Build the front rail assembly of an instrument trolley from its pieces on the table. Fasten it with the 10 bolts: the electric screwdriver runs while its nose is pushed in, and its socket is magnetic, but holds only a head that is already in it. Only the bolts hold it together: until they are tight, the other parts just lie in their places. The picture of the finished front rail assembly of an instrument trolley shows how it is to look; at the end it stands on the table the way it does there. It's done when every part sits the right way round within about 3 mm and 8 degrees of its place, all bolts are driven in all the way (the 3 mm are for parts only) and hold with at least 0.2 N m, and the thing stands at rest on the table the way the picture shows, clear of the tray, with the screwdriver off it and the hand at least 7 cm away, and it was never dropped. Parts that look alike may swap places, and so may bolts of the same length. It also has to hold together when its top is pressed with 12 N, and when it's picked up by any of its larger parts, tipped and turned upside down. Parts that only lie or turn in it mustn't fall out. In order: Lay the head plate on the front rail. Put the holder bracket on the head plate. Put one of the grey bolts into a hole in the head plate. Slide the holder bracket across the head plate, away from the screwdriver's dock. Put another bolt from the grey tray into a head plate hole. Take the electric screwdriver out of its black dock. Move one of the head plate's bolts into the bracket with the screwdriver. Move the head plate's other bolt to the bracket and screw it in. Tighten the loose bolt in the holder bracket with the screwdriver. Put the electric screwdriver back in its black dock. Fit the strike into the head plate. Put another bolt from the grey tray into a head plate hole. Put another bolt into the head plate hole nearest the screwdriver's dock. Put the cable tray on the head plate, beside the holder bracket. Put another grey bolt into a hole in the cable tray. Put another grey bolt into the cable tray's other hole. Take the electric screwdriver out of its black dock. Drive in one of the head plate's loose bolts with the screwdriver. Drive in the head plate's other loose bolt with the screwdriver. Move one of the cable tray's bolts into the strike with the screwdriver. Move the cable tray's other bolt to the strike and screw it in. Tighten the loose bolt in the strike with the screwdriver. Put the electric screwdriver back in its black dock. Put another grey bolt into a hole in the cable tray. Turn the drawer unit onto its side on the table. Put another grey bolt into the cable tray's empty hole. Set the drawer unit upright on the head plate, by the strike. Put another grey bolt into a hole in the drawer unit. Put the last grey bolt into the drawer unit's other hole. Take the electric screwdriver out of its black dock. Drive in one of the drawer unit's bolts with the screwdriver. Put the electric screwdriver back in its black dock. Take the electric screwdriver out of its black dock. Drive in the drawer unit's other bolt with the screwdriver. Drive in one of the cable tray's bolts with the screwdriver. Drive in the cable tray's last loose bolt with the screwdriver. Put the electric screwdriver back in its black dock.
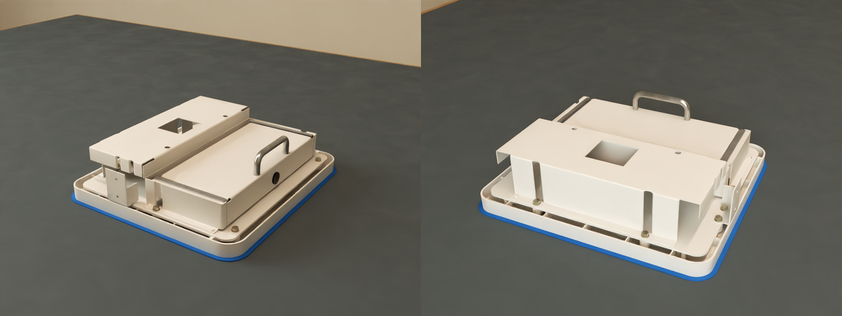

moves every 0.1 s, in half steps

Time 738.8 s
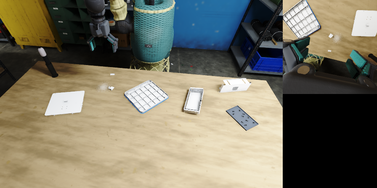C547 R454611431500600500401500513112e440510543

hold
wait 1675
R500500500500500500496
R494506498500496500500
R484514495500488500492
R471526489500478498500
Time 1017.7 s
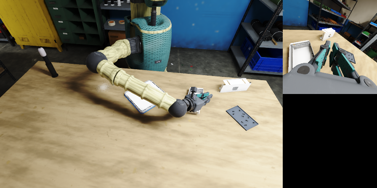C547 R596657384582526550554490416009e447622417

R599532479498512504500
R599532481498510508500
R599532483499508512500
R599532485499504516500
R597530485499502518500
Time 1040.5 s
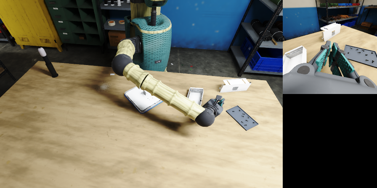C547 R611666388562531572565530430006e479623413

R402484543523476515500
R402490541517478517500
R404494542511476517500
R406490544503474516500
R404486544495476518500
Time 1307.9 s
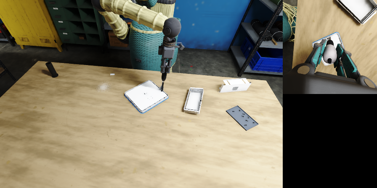C547 R539636423499600501494501400033e446571499

R500502500500512500500
R500502500500516500500
R500502500500516500500
R500502500500512500500
hold
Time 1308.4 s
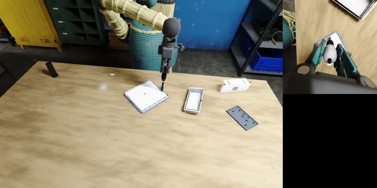C547 R538636423499600501482501402033e447569500

hold
hold
hold
hold
hold
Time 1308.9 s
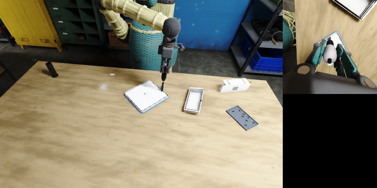C547 R538636423499600501482501402033e447569500

hold
R500500500
R498482500e498500500
R498468500
R498470500
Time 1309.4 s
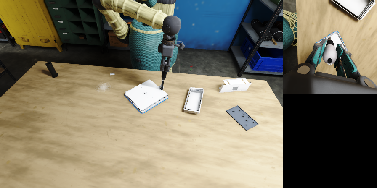C547 R538632423499600501482501402033e447569500

hold
hold
hold
hold
hold
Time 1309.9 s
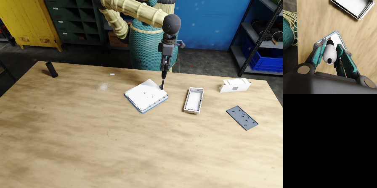C547 R538632423499600501482501402033e447569501

hold
hold
R500498502
R500502502
R500504502
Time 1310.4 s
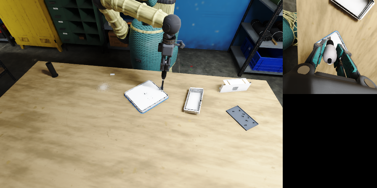C547 R538633423499600501482501402033e447569501

R502508502
R502508500
R500508500
R500506500
R500504500
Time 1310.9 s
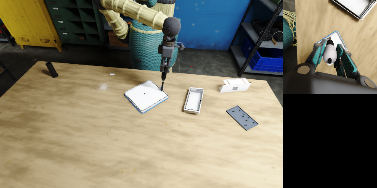C547 R538635423499600501482501402033e447569500

R500502500
R500502500
R500502502
R500502502500500502500
R500500502500496502500
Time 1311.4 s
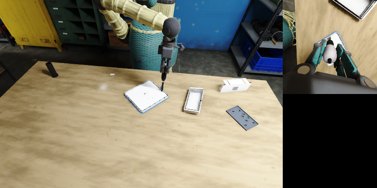C547 R538636423499600501482501402033e447569500

R500502500500492502500
R500504500500490502500
R500504500500490502500
R500504500500492502500
hold
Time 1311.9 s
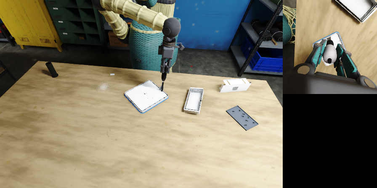C547 R538636424499600501490500401033e446570499

hold
hold
hold
hold
hold
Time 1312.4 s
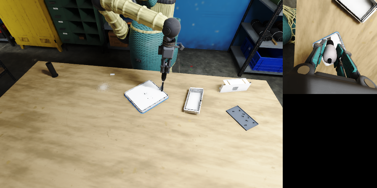C547 R538636423499600501490500401033e446570499

hold
R500496500
R500476498e500500500
R498466496
R498472498500500500500
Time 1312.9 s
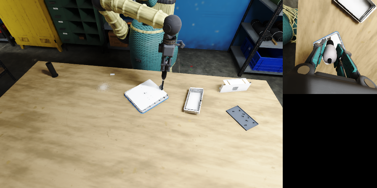C547 R538632423499600501490501401033e446571499

hold
hold
hold
hold
hold
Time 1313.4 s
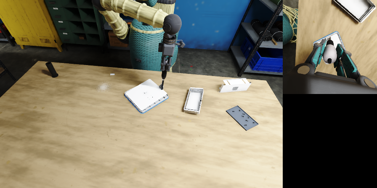C547 R538632423499600501490501401033e446570499

hold
hold
R500498500
R500504502
R498506502
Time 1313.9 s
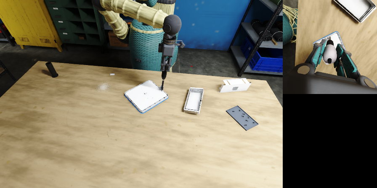C547 R538633423499600501490501401033e446570499

R500506502
R500508502
R500510502
R500508502
R502506500
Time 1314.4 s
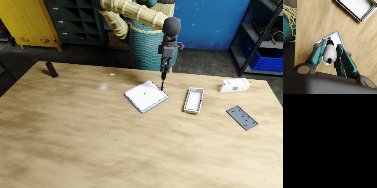C547 R538635423499600501490501401033e446571499

hold
R502502500
hold
R502504500
R500506500
R500506500
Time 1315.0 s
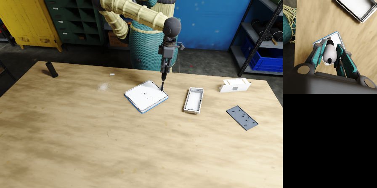C547 R538636423498600501490501401033e446571499

R502506500
hold
hold
R500504500
hold
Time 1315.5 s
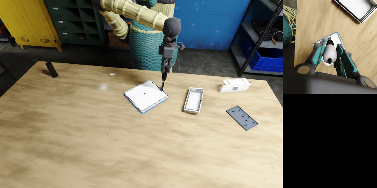C547 R539636423499600501490501401033e446571499

hold
hold
hold
hold
hold
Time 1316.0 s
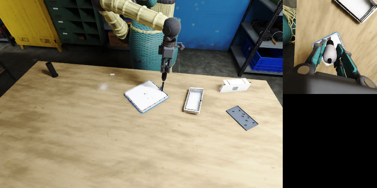C547 R539636423499600501490500401033e446571499

hold
hold
hold
hold
hold
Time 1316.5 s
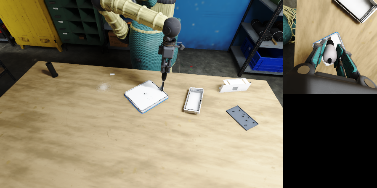C547 R539636423499600501490500401033e446571499

hold
hold
hold
hold
hold
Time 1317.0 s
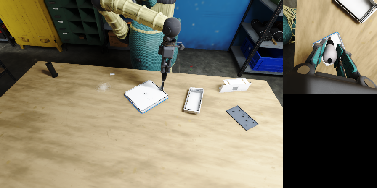C547 R539636423499600501490500401033e446571499

hold
hold
hold
hold
hold
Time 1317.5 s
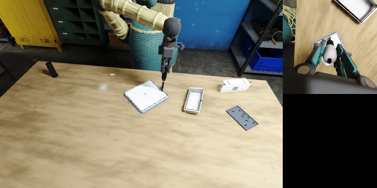C547 R539636423499600501490500401033e446571499

hold
hold
hold
hold
hold
